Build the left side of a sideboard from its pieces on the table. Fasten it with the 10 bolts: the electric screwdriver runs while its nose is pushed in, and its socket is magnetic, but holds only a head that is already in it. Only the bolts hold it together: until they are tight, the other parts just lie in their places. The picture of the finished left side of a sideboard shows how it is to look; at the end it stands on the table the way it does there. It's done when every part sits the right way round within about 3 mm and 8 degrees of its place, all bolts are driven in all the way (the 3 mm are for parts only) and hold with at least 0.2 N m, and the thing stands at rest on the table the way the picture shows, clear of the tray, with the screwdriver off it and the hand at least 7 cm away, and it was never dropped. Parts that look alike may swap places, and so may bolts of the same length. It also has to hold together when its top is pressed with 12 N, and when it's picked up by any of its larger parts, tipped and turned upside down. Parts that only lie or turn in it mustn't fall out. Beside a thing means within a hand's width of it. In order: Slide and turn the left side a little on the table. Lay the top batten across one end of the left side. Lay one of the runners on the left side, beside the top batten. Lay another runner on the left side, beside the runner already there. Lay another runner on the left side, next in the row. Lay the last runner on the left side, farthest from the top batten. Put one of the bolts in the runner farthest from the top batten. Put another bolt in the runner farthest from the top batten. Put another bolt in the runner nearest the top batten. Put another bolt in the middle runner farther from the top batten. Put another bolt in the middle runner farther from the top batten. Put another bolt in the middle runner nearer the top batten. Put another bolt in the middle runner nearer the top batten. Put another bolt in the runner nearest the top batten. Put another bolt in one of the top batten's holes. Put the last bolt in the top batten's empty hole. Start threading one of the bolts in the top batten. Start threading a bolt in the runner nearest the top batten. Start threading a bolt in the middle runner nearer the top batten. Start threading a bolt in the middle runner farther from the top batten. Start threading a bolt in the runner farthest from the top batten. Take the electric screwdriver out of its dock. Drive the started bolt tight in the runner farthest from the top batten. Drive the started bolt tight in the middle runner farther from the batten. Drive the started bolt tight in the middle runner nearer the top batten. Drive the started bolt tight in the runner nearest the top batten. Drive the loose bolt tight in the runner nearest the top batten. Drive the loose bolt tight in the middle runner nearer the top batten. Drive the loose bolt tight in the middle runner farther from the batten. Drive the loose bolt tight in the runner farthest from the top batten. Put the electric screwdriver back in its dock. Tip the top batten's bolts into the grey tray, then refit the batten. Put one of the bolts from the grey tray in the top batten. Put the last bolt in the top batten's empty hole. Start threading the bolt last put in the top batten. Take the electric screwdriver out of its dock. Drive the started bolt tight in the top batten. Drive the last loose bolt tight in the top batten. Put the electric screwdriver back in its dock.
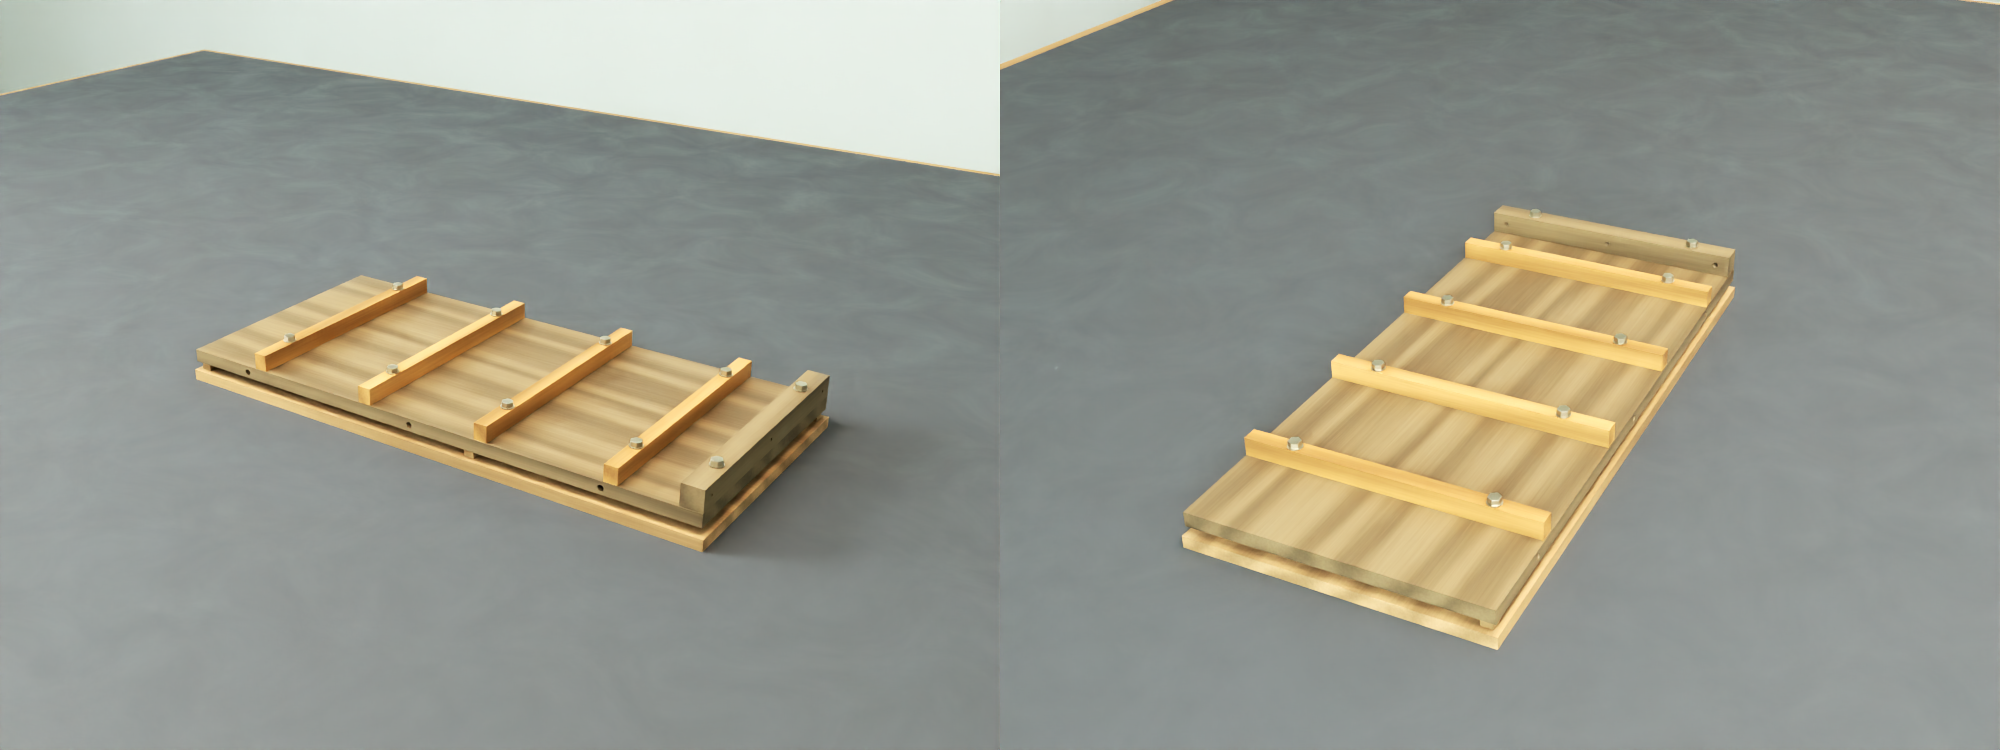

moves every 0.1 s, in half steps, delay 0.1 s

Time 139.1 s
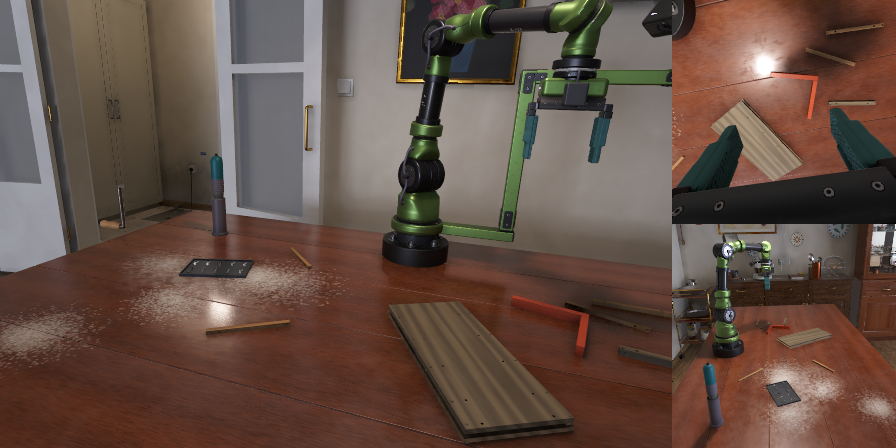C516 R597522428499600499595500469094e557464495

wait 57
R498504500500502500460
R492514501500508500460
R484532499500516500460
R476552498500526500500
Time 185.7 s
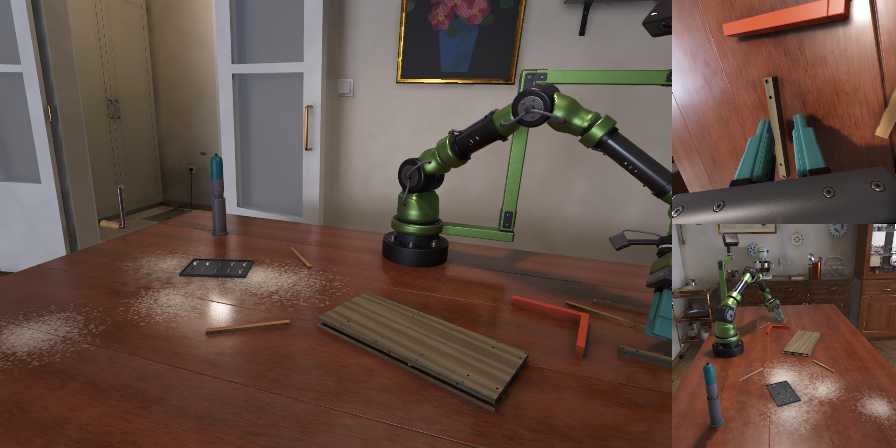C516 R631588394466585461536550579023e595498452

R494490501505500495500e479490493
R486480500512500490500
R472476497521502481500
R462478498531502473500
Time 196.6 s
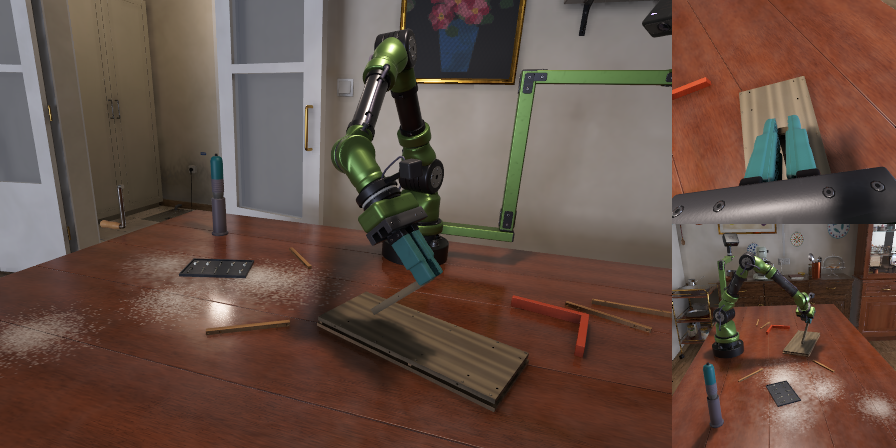C516 R532563388554571454425515436011e526475471

R432514495530552450500
R432518495533550449500
R434524497533548449500
R439532498535546447500
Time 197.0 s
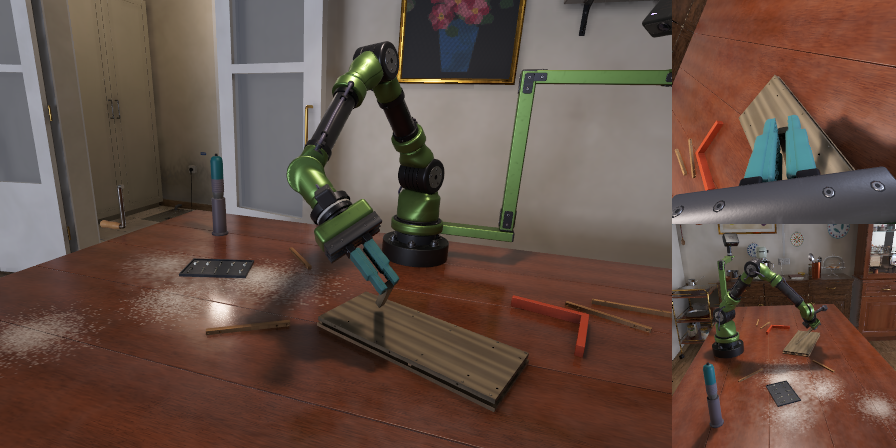C516 R519567387560562449420553471011e518481468

R446542497537544445500
R450548498535540447500
R458550497532534453500
R468548497526528462500
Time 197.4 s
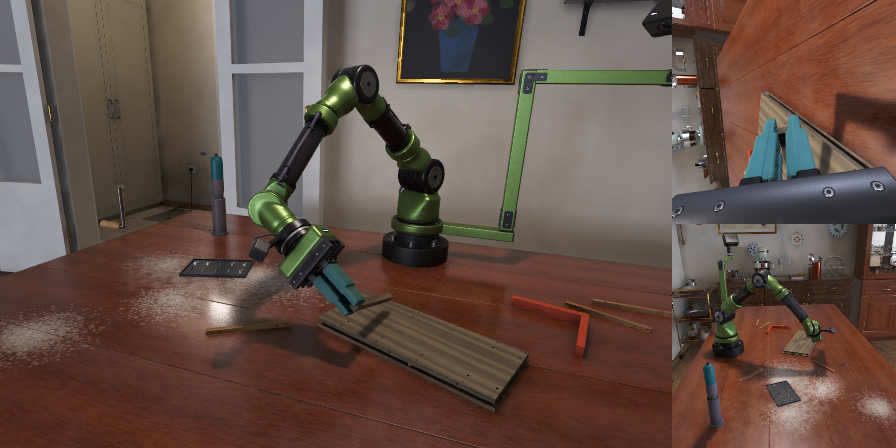C516 R506578386566550444450585516011e505495461

R478542498519518473500
R486538500513510484500
R496532497
R500524498
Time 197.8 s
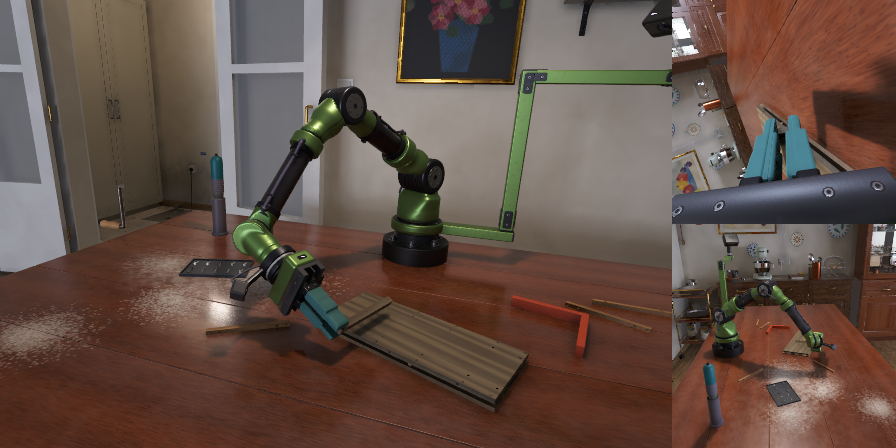C516 R503586386568546442465589530011e501503458

R500518498
R500512498500502500500
hold
hold
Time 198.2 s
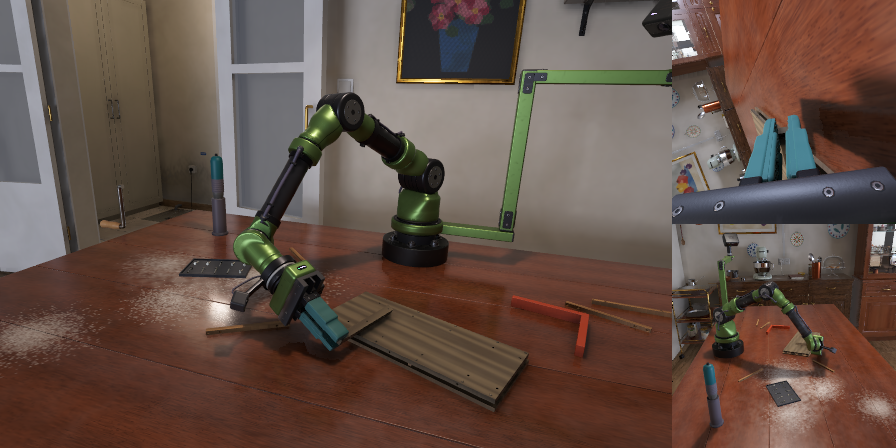C516 R503589386567546442465589530011e501505457

hold
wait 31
R500502500
R500506500
R500506500
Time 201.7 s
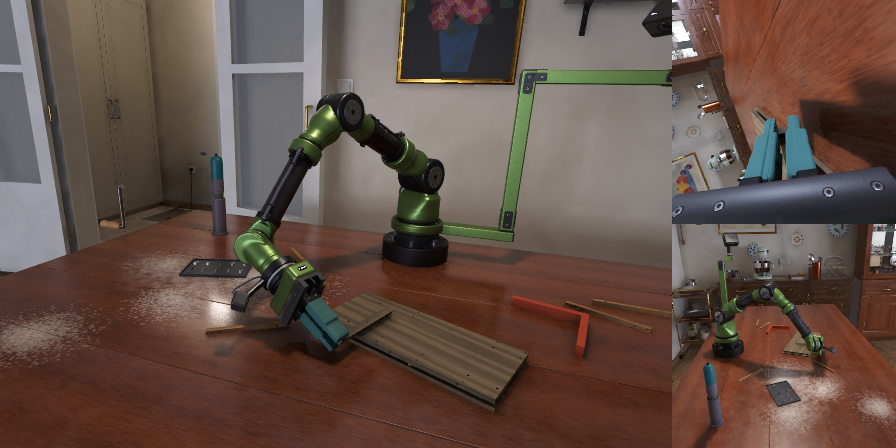C516 R503589386567546442465589530011e500505457

R500506500
hold
hold
hold
hold
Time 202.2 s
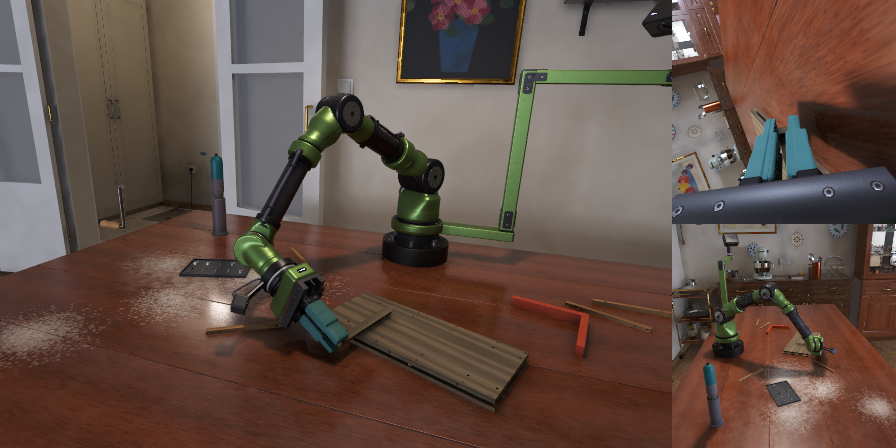C516 R503590385567545442466589530011e500506457

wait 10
R500504500500500502510
hold
hold
hold
hold
hold
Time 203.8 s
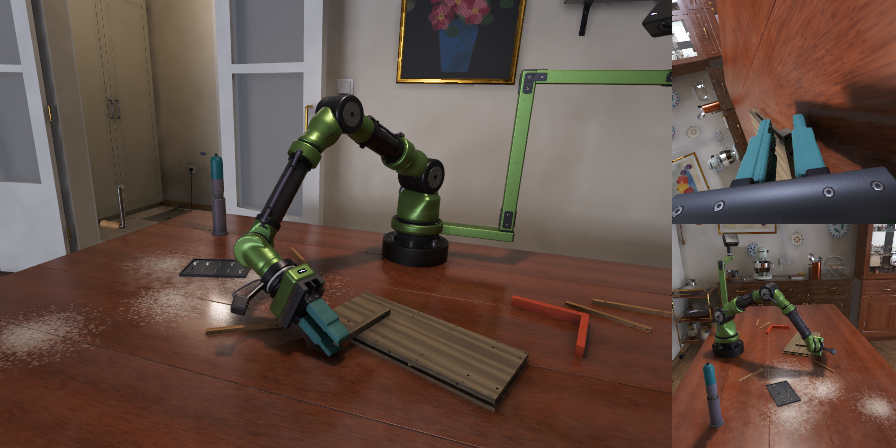C516 R503590385567546442465589530021e500506457

hold
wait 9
R500500502503500505500
R500502502509500509500
R500504500517500519500
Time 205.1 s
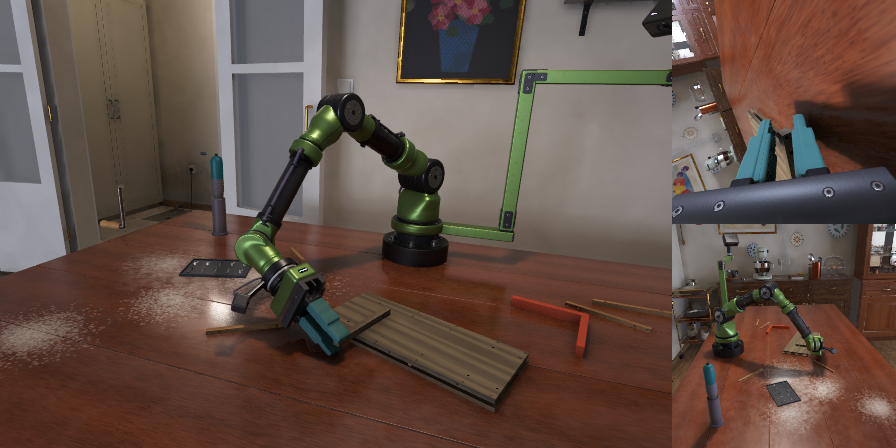C516 R503590386565550443462587532021e502504456

R498506502526500528504
R498504500531500535500
R498504500534500538500
R498506502536500540500
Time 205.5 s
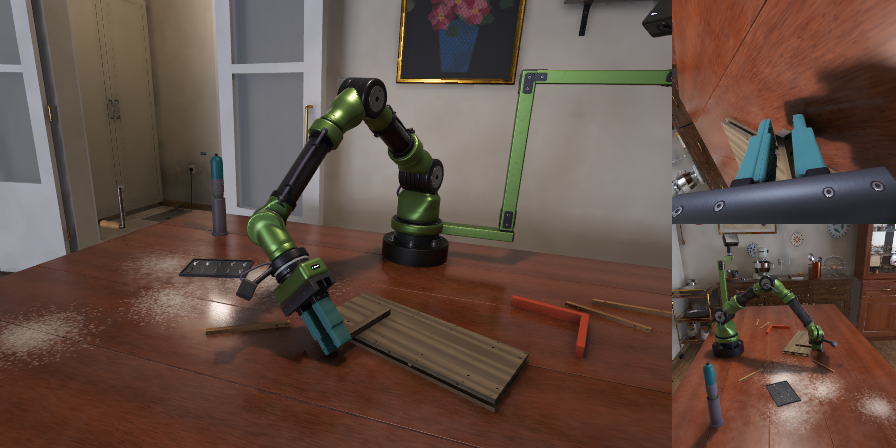C516 R503591386549576457443565549025e515496451

R498504502538500543500
R498502502536500542500
R498502502536500540500
R498502502534500538500
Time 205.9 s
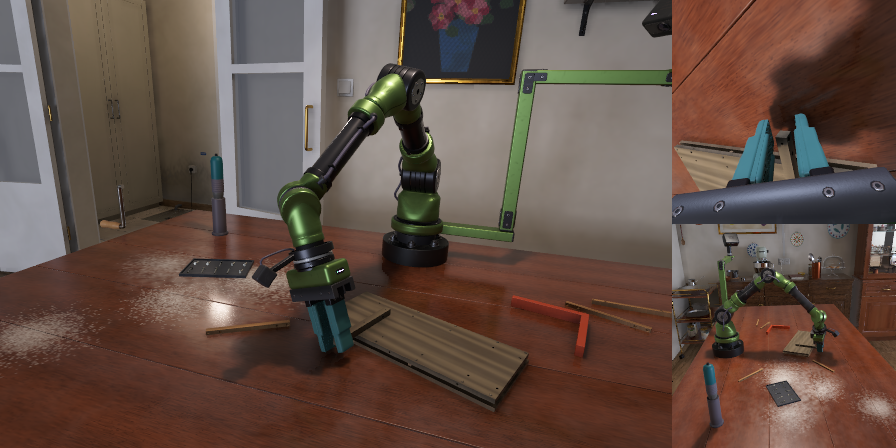C516 R502592386522596482427528563025e532493445

R498502502531500535500
R498502502522500526500
R500500500516500517500
R500500500509500509500
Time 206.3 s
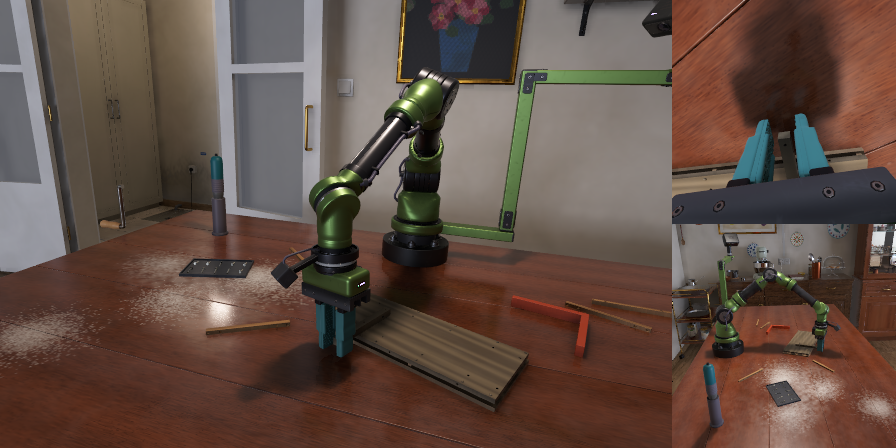C516 R501592386502600498424503565025e542495440

hold
hold
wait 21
R500500500500500500496
hold
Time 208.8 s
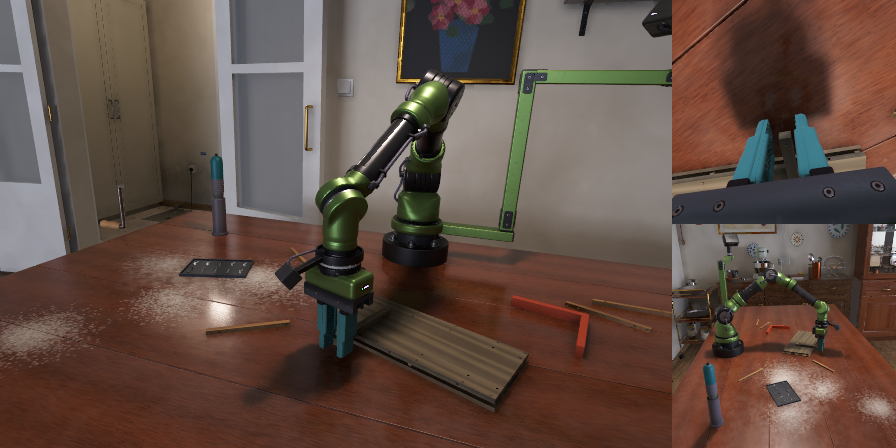C516 R501592386500600500424500565025e544496439

hold
R500500500500500500496
hold
R500500500500500500496
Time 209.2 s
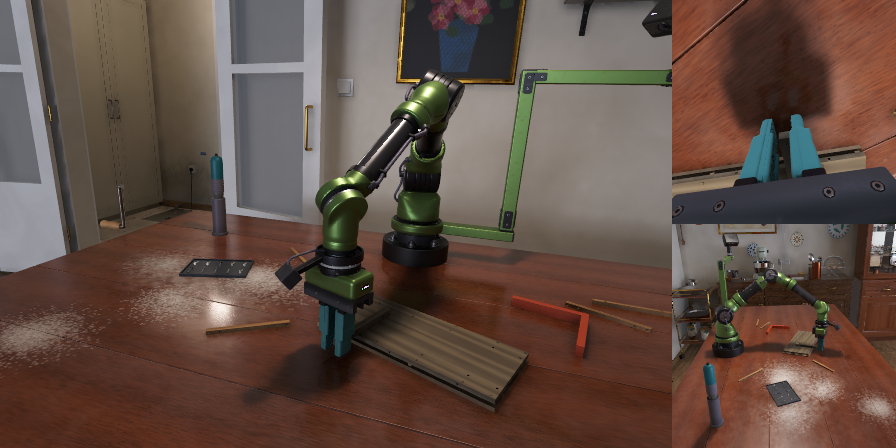C516 R501592386500600500424500565017e544496439

hold
R500500500500500500497
hold
R500500500500500500497
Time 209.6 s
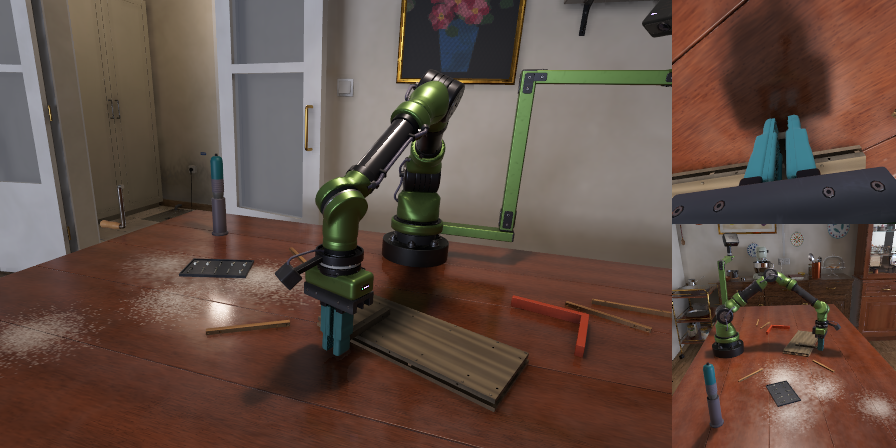C516 R501592386500600500424500565011e544496439

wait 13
R500498500
R500496500496500497500
R500492498491500491500
R502494498485500481500
R504496499478500472500
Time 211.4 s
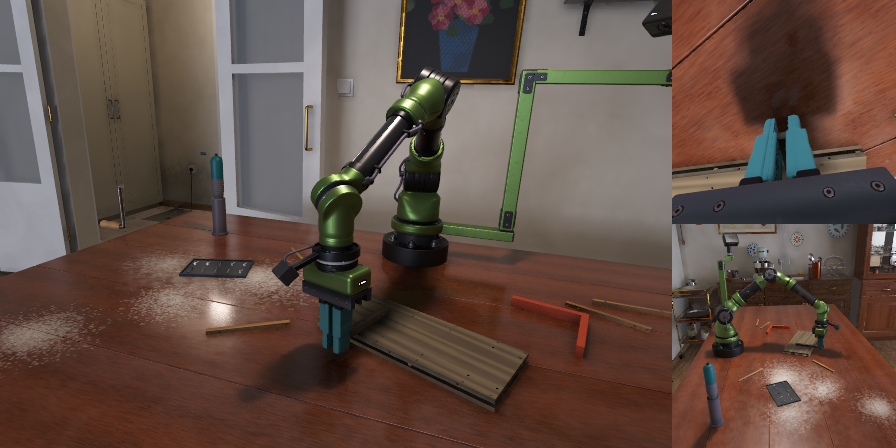C516 R502591386507600494425510565011e540494441

R505496497471500465500
R503498496466500462500e423490536
R503498496464500460500
R505496497464500460500
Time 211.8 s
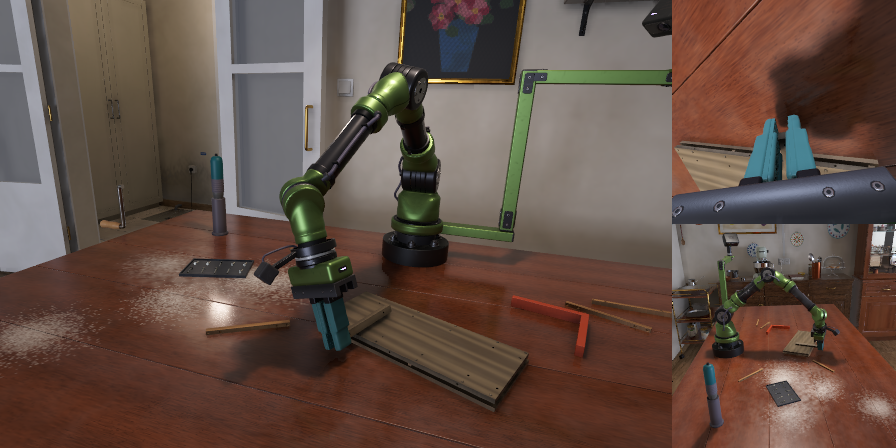C516 R503591385534589471432545558011e525492448

R505496497464500460500
R505496497464500460500
R503498496466500462500
R501498496471500467500
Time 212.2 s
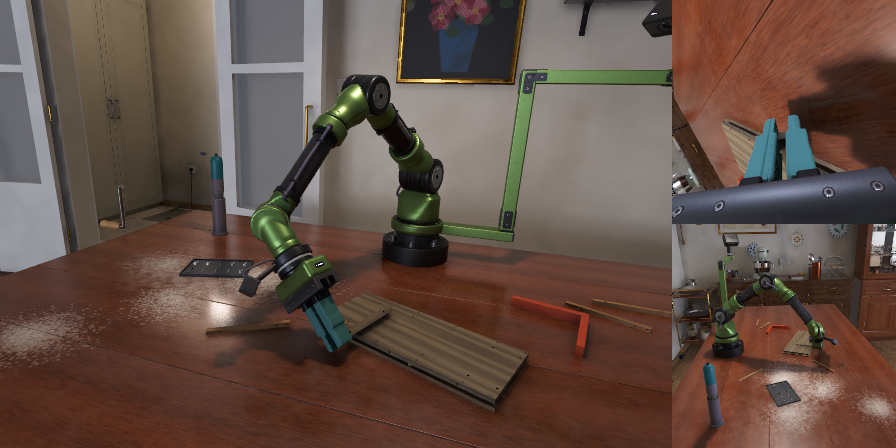C516 R504590385558564450451577542011e509499454

R500498498478500474500
R502500500484500483500
R502502500493500491500
R500502500
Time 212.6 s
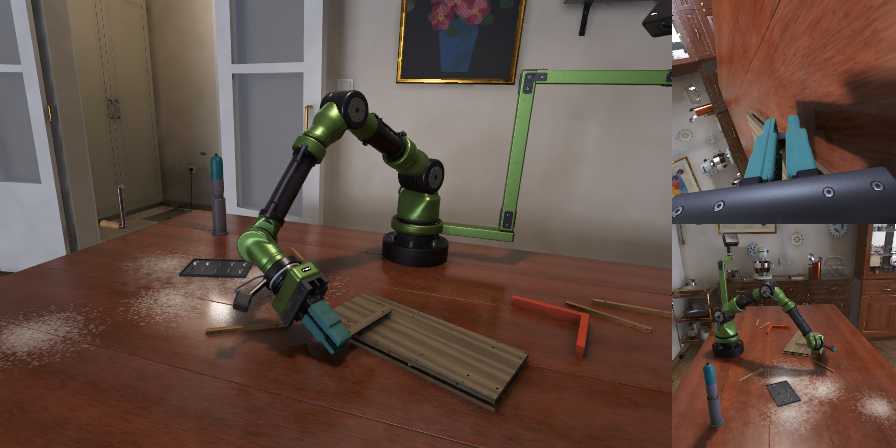C516 R504590384566549443463587532011e502504456

hold
R500502502500500500500
hold
hold
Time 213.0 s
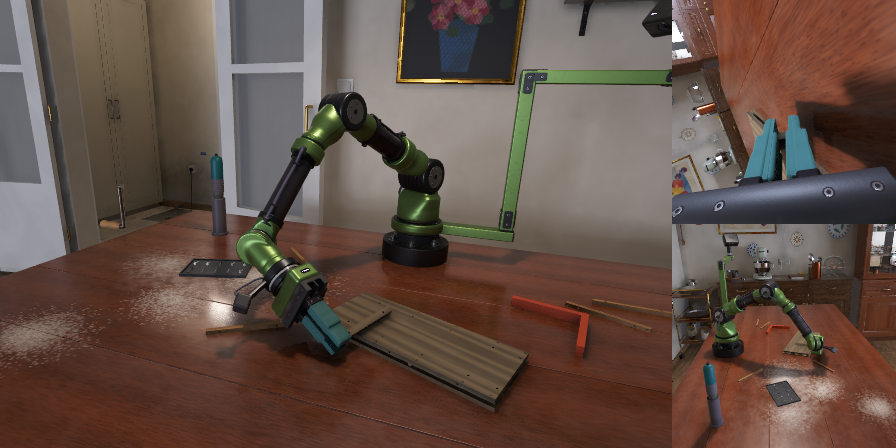C516 R504590385566549443463587532011e502505456

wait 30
R500504500
R500506500
hold
hold
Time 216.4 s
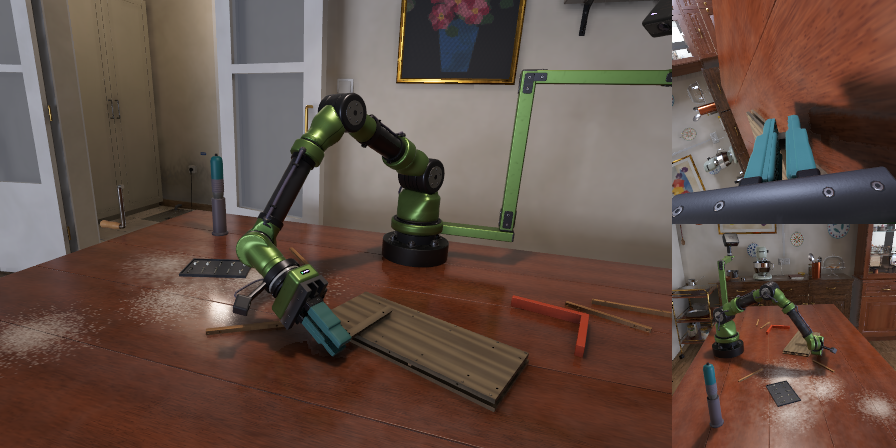C516 R504590385566548443464588532011e502505456

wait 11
R500502500500500502510
hold
hold
hold
hold
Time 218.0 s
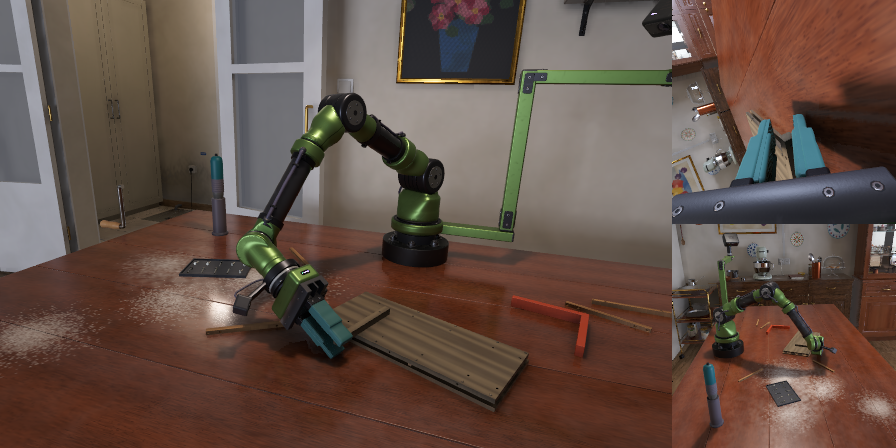C516 R504591385566549443463587532021e502505456

hold
R500500500
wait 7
R500500500502500502500
R498500502507500507500
R495500503516500517500
R495502503522500526506
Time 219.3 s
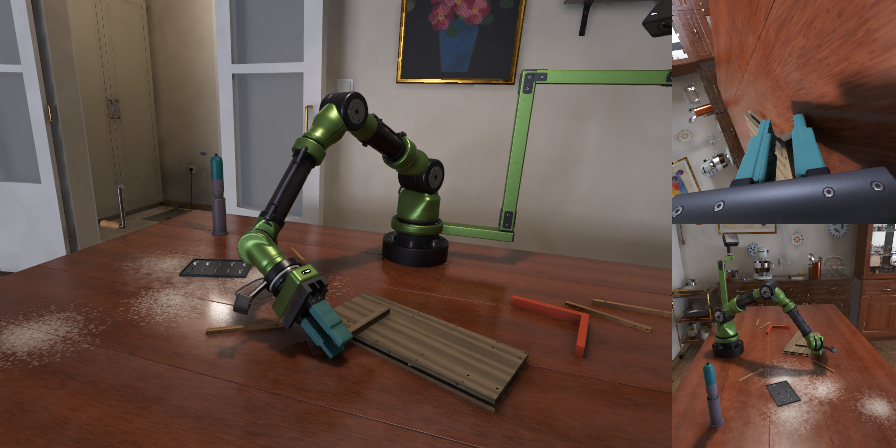C516 R503591385564554445459584535021e505502455

R495502503529500533500
R495502503534500538500
R495502503536498540500
R497502504536498540500
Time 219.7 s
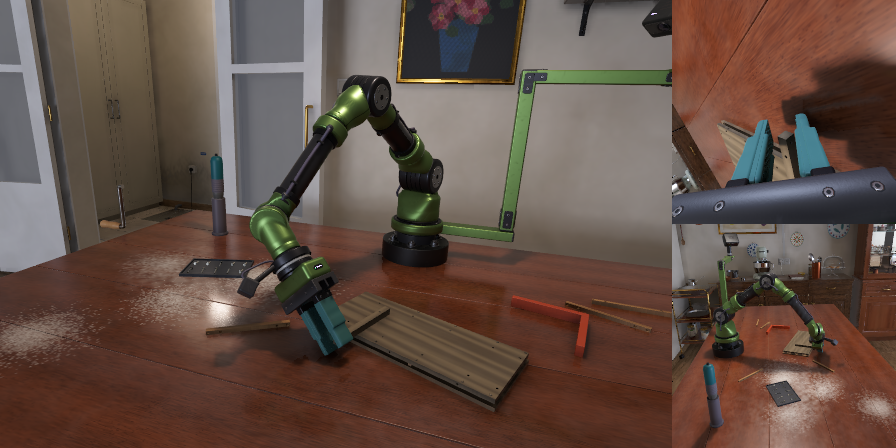C516 R502591386546579460440561552027e519494450

R498498502536500542500
R498496500536500542500
R501494504534500538500
R506492511531500535500
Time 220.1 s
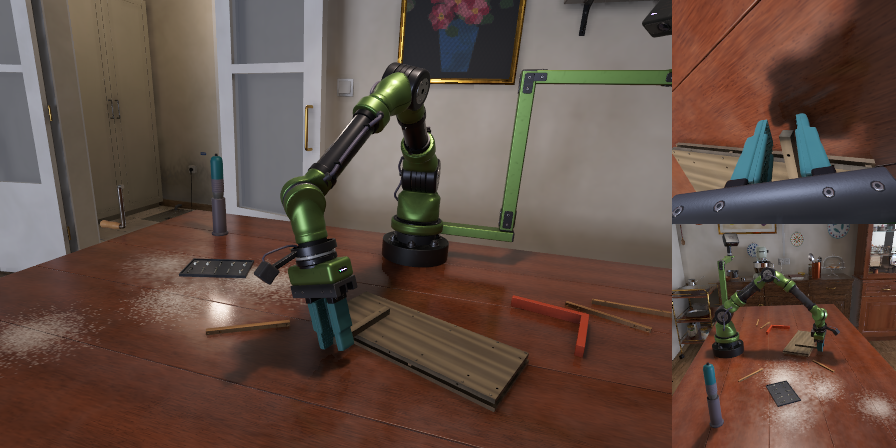C516 R502591386518597485426524563027e536493443

R515490521522500528500
R526492528516500517500
R532496538509500509500e547482512
R536502540
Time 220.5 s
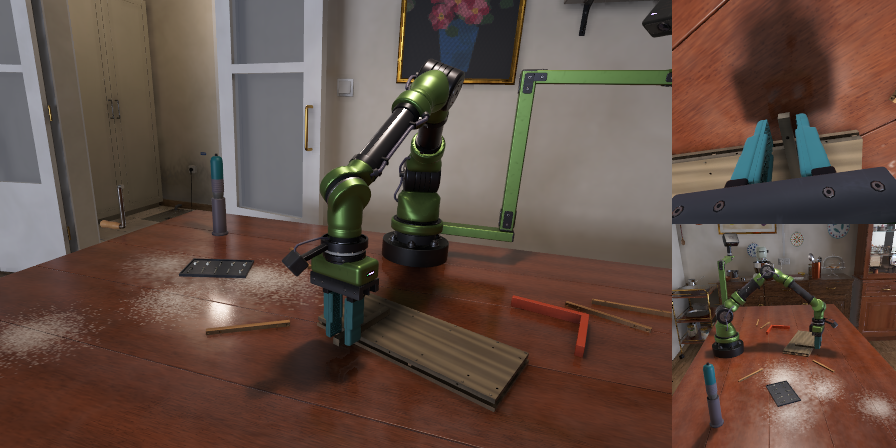C516 R506589391500600500424501565027e548490444

R531506533e533486511
R519508523
R510508512
R504506503
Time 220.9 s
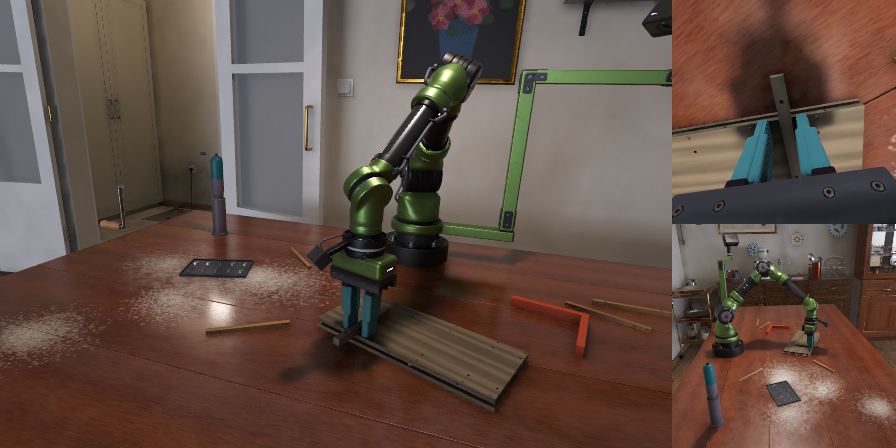C516 R511590398499600500424500565027e553487446

R502504500
hold
hold
hold
hold
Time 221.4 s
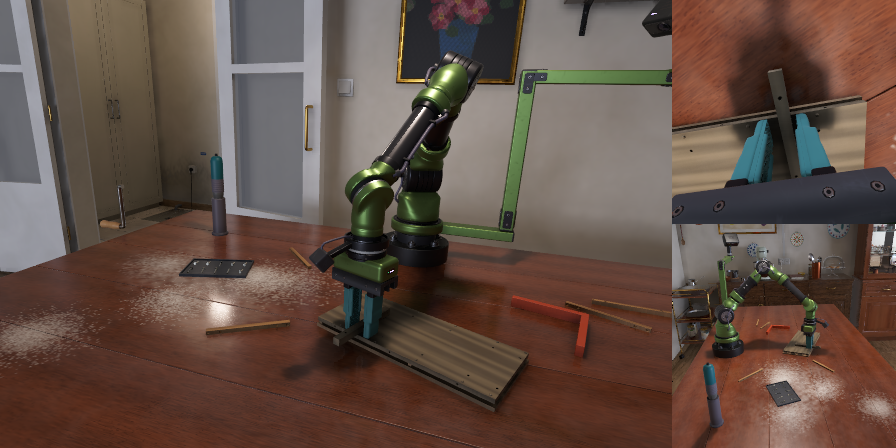C516 R512591398500600500424500565027e553488446

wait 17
R500500500500500500496
hold
hold
hold
hold
R500500500500500500496
hold
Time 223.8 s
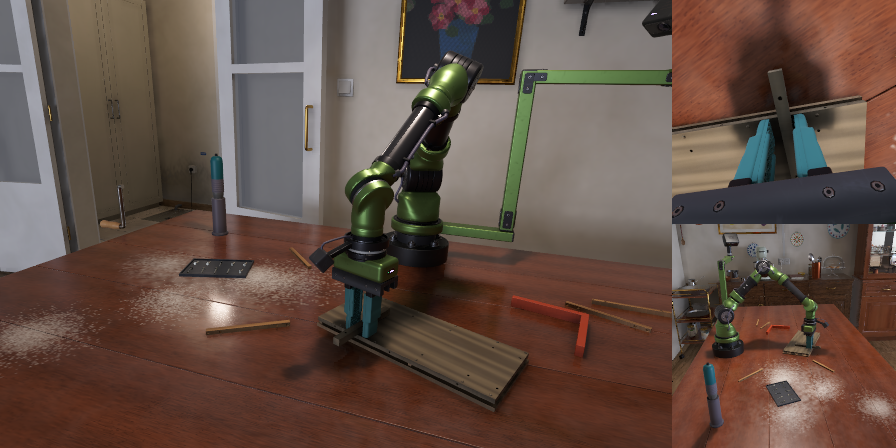C516 R512591398500600500424500565019e553488446

R500500500500500500496
hold
R500500500500500500496
hold
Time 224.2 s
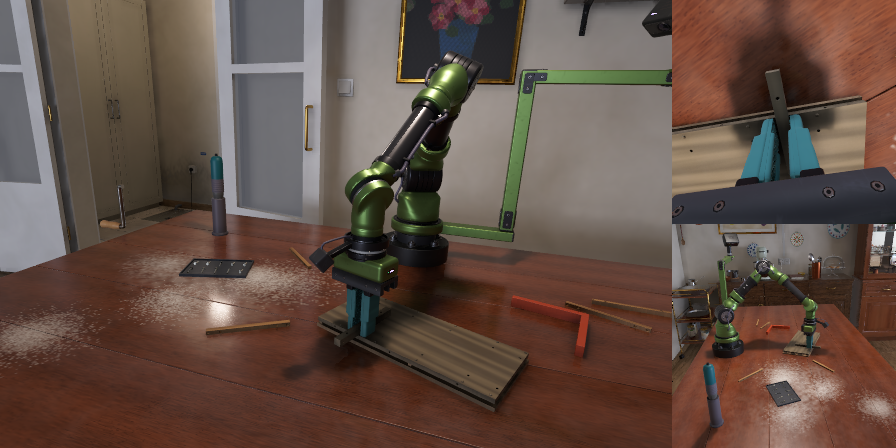C516 R512591398500600500424500565011e553488446

R500500500500500500497
hold
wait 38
R500498500
R500494500
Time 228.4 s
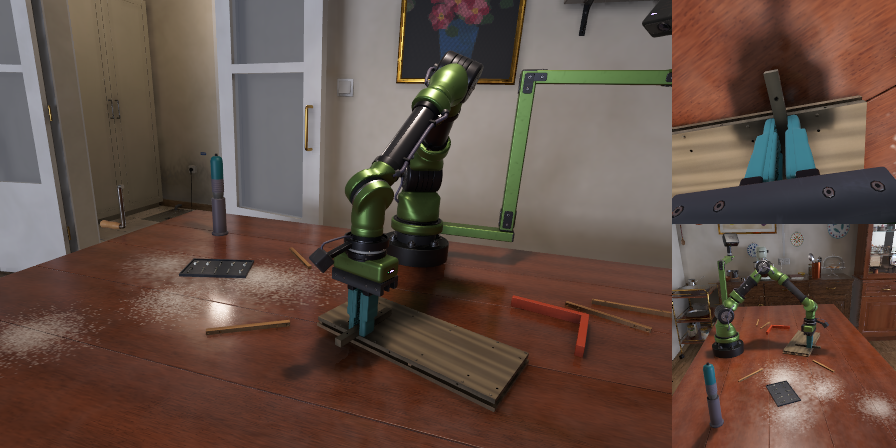C516 R512590398500600500424500565011e553488446

R502486498500498500500
R505478497500488500500
R509474493500472500500
R516476490500450500500
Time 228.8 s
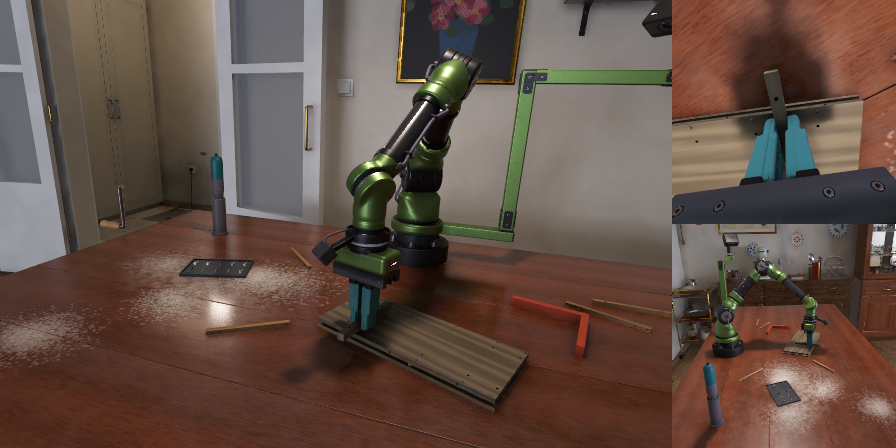C516 R513586397500600500417500556011e553485448

R522478489502432500500
R528482488502418500500
R531486487500410500500
R533486485500408500500
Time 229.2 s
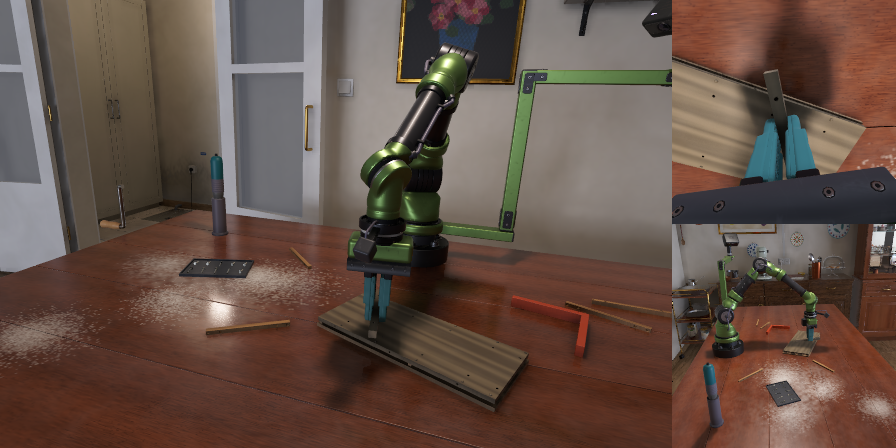C516 R518582394499600500400499500011e552483451

R533486485500406498500
R532484489500406498500
R534484491500406500500
R532486491500406500500
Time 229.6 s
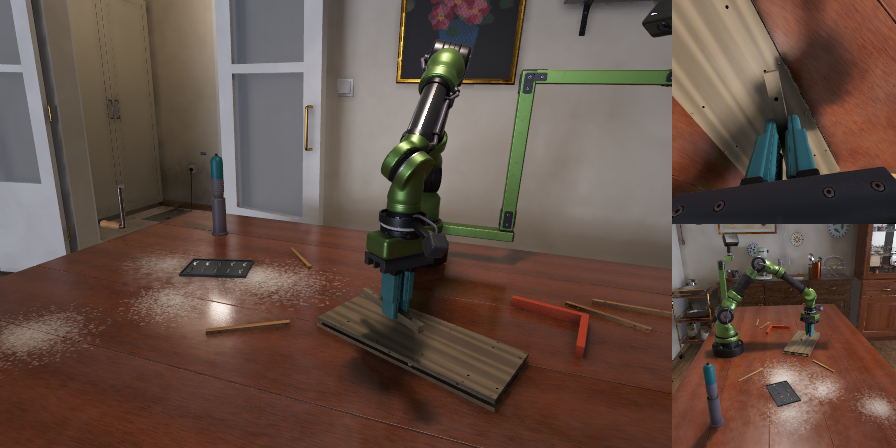C516 R525579392499600500419500441011e550481453

R530486491500406500500
R530486493500406500500
R527486494500406498500
R525486496500406498500
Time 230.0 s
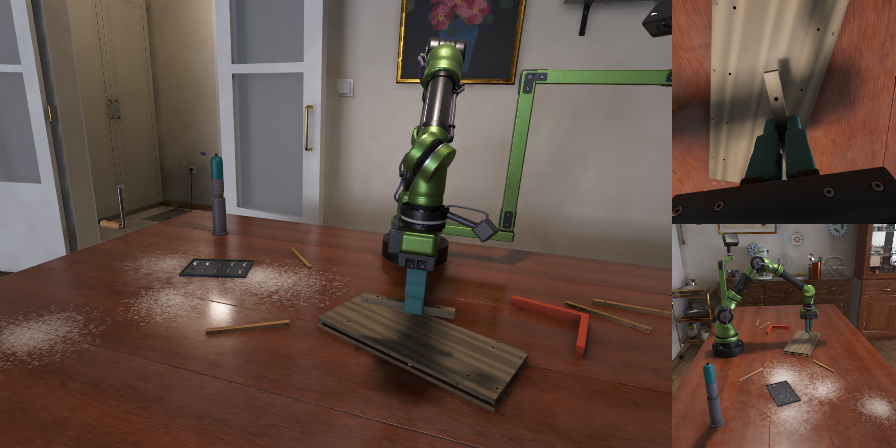C516 R532576390499600500488500401011e548479455

R525486496500408500500
R523486494500406500500
R522488491500406500500
R520490491500406500500
